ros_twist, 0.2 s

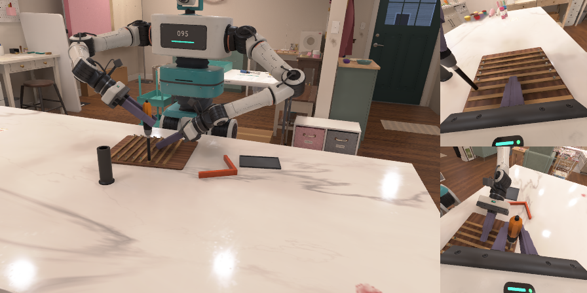R 504 41 162, -26 74 -62, 94 33 0, 27. L 398 12 31, 13 -84 -53, -99 -16 0, 0. Base. Camera 1454 561 495, -89 -26 -37, -30 95 4

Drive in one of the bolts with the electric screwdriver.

right_twist: {linear: {x: -0.001, y: 0.002, z: -0.001}, angular: {x: 0.00, y: 0.00, z: 0.00}}
right_gripper: {position: 0.000}
left_twist: {linear: {x: 0.000, y: 0.000, z: 0.000}, angular: {x: 0.00, y: 0.00, z: 0.00}}
left_gripper: {position: 0.000}
cmd_vel: {linear: {x: 0.000, y: 0.000}, angular: {z: 0.00}}
